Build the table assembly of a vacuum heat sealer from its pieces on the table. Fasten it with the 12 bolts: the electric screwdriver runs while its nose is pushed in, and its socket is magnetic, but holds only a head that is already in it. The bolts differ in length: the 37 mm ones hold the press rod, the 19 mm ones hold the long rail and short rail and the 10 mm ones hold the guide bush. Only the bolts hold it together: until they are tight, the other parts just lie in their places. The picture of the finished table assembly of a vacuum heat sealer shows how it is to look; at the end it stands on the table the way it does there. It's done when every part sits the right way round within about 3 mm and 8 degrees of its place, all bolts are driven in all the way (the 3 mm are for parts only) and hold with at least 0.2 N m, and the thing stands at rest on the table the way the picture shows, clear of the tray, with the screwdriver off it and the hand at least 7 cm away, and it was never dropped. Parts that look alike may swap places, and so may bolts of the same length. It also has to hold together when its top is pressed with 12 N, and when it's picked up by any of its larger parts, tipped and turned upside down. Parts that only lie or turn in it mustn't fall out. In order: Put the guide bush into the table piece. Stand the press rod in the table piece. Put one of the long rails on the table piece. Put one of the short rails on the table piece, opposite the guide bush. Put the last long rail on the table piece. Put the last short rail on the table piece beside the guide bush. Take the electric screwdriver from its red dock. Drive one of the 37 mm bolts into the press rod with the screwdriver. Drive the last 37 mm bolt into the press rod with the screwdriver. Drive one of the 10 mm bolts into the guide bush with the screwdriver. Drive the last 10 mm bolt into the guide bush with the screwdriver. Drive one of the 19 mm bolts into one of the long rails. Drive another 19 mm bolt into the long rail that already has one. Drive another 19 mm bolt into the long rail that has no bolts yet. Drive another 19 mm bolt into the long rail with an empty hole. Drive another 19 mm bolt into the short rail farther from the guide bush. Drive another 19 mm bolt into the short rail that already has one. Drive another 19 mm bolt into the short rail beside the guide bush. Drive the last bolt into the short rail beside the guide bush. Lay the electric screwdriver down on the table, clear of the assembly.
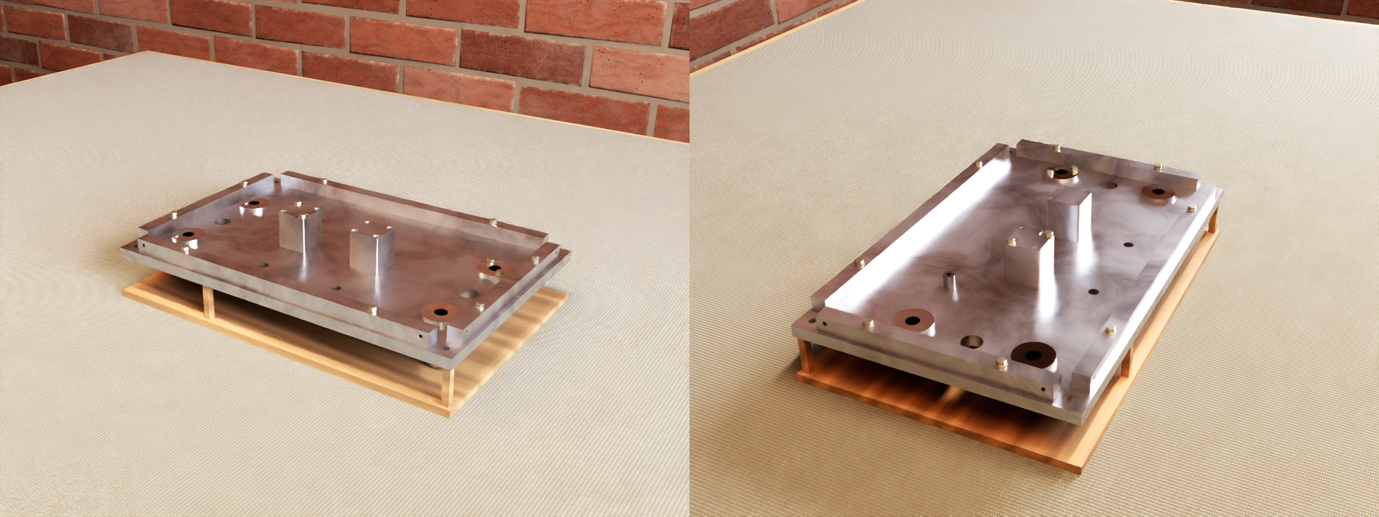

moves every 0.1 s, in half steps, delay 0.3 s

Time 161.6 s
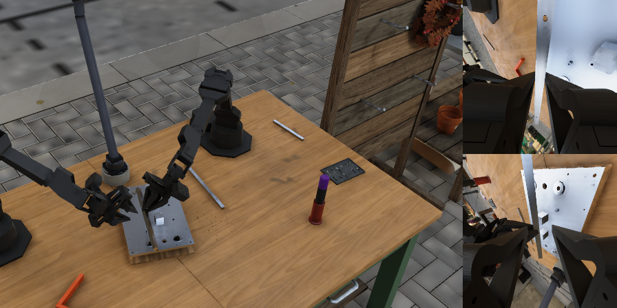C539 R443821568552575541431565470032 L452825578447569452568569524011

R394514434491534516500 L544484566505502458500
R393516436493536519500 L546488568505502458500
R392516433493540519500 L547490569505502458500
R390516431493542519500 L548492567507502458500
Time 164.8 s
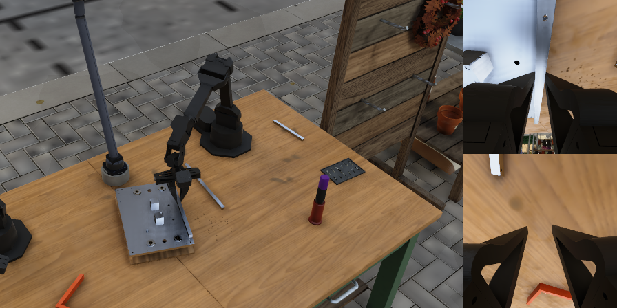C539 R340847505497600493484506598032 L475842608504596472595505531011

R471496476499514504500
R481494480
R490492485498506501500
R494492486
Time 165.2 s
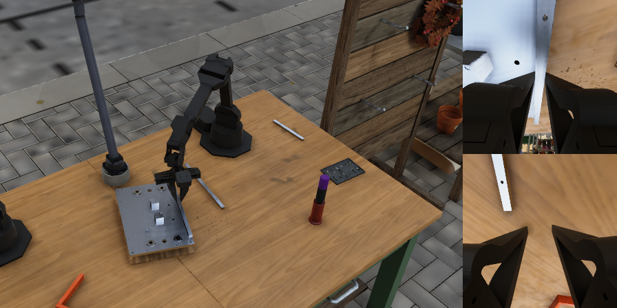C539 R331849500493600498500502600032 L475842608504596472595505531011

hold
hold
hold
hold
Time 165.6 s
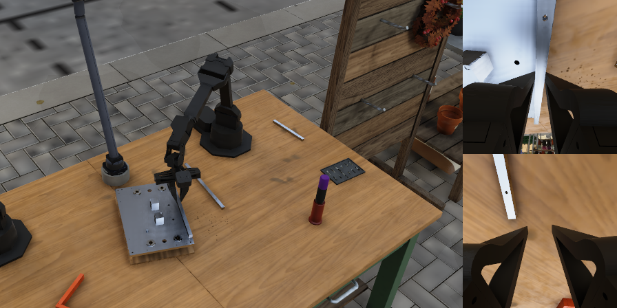C539 R330849500492600499502501600032 L475842608504596472595505531011

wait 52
R491490487
R474490482 L495492496498502499500
R456490478 L495494496
R439494473 L493498496
R432496469 L493498496496502501500
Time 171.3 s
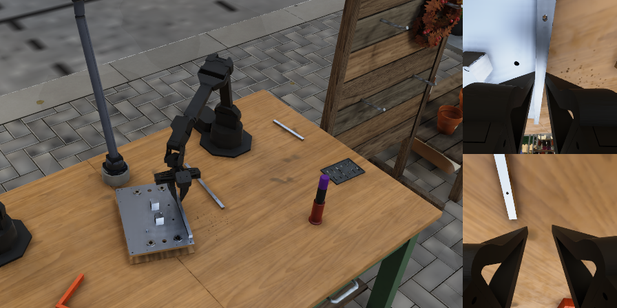C539 R330849499492600499502501600032 L475843609504596472595505531011

R428498468 L491496495
R430498466498502501500 L493496496
R432500469 L494496498498500501500
R438504469 L496496499
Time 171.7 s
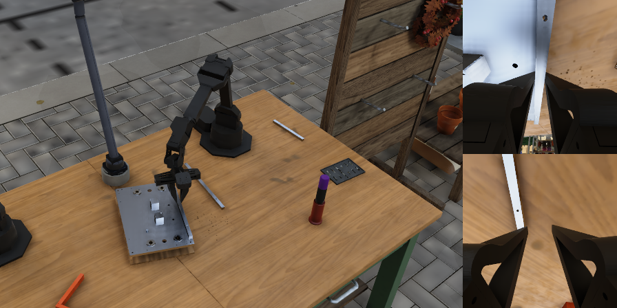C539 R321849497492600499503501600032 L475844609505596473595504531011

R441510472496500499500
R451516474 L496494499
R463518477
R476516481496500501500
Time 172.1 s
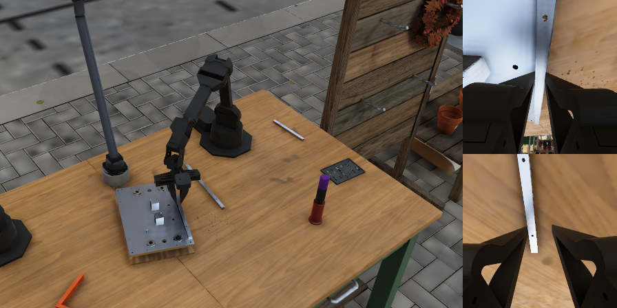C539 R312851494492600500503500600032 L475844609505596473595504530011

R489514489498498501500
R495508495500498500500
hold
R497498497
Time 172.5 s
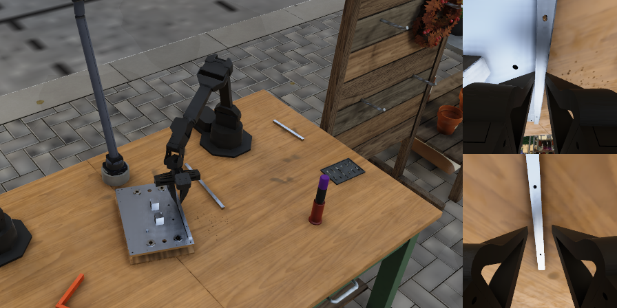C539 R306855493493600500503500600032 L475845609505596472595504530011

hold
R495496495498500501468
hold
hold
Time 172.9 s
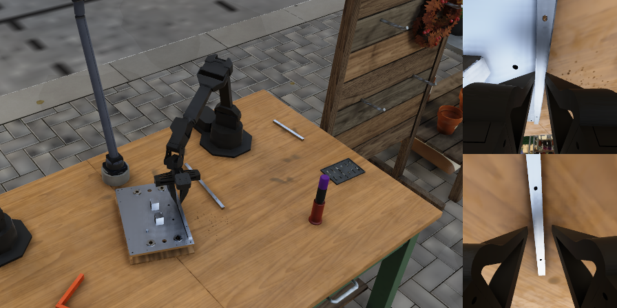C539 R306857493493600501502499600032 L475845609505596472595504530011

R497494495
R497494497
hold
hold
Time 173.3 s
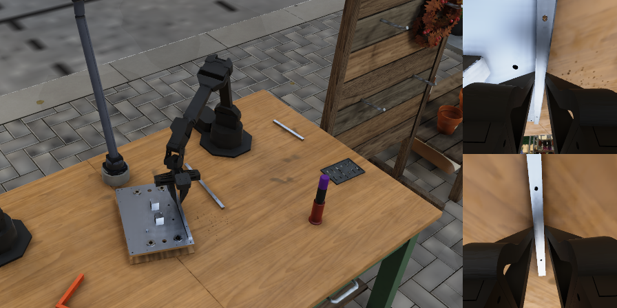C539 R306857492493600501502499600011 L475845609505596472595504530011

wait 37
L496492499498500501514
L494492498498500501512
L495490496
hold
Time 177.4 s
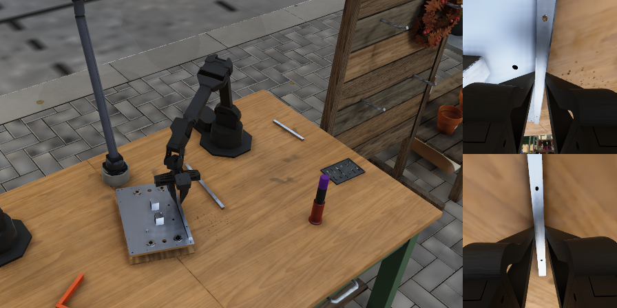C539 R306857492493600501502499600011 L475845609505596472595504530011

L493488496
L493472494495500503500
L490452491
L489436489493502504500
L486422484488502505500
L486424484
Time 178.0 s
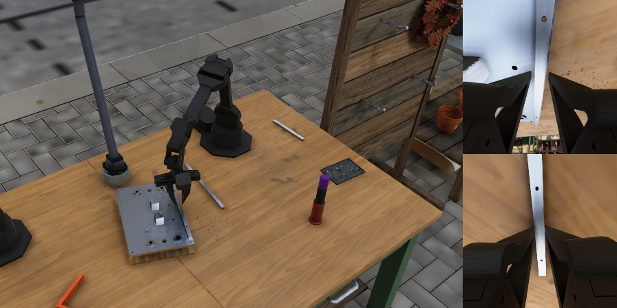C539 R306857492493600501502499600011 L475845609505596473595504531023

L487434486
L489448489
hold
hold
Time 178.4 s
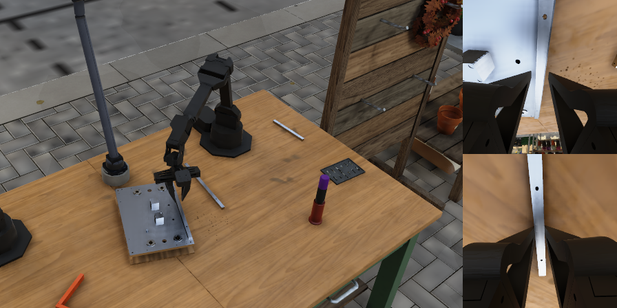C539 R306857492493600501502499600011 L475840608505596473595504531023

hold
L490460491
hold
hold
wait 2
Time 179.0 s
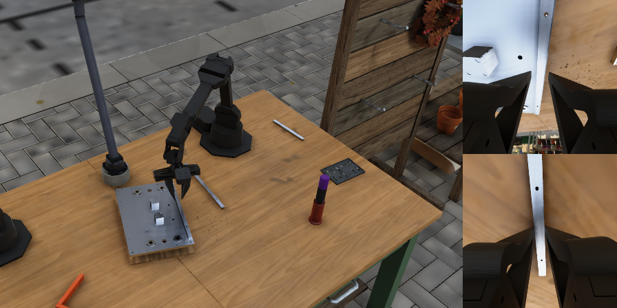C539 R306857492493600501502499600011 L474839608505596472595504531023

hold
hold
hold
hold
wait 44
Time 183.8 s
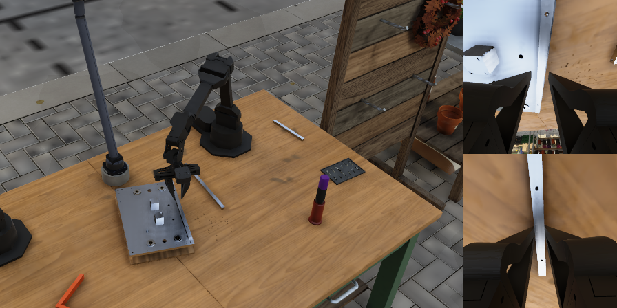C539 R306857492493600501502499600011 L474838608505596472595504531023

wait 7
L492466492
hold
hold
hold
hold
hold
hold
R499488496498502501500 L493464494493502504500
R505466495496506501500 L501456502496500505500
R517442498495510503500 L514450516502498507500
R536424504491518502500 L530454535508494510500
R556422509489526503500 L548468553515488512500
R573436520489534503500 L558488568523486515500
R589452533491540502500 L560502577526484518509
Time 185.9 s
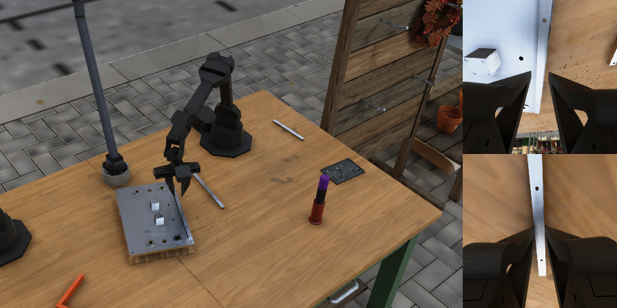C539 R308852494493600502507498600011 L475836611503597475595505531023

R597466539491542502500 L556512582528482518500
R603476541489542501500 L554516583528480518500
R607480542489540501500 L550520582528480518500
R611482543490538499500 L549520580527482516500
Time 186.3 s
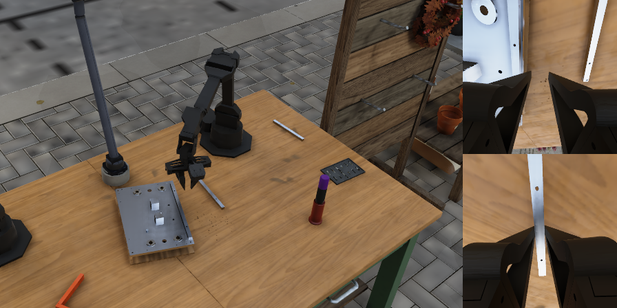C539 R319845497492600500526502596011 L483837621498599489592506538023

R613482543490536499500 L544518572525484515500
R613484543490534497500 L539514562521486514500
R616484540488532497500 L530508548516488511500
R616484538489530495500 L523504535510490509500
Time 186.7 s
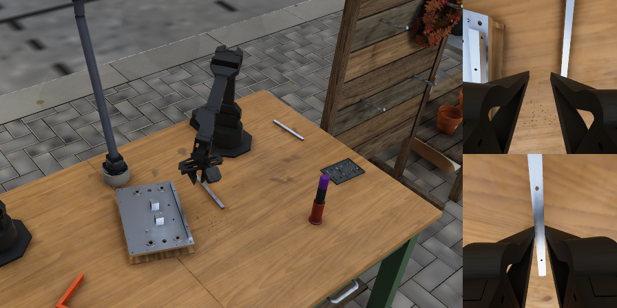C539 R337843505491600498551506586011 L492844636490599508587505550032

R620484539489530495500 L515498523505494505500
R622484540489530493500 L509494513501496504500
R628482541489530493500
R633480538490532491500
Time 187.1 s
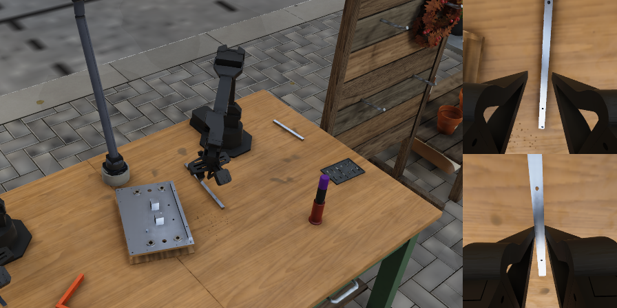C539 R355842511492600495567509574011 L496847643484597516583504555032

R636480539492534492500
R633482543492536492500
R630482546494538490500
R626480547494540490500
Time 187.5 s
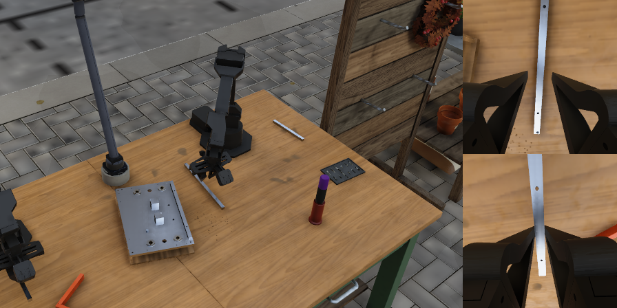C539 R375841519493600493580510559011 L496848644484597517583504556032

R620480545495544488500
R616482544495546488500
R615484542495546488500
R614484539497546489500
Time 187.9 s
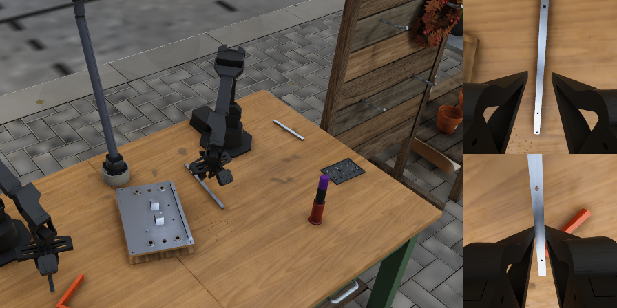C539 R391840526494600492591508541011 L496848644484597517583504556032

R610482538497546489500
R605482539497546489500
R602480538496548491500
R598480537498548491500
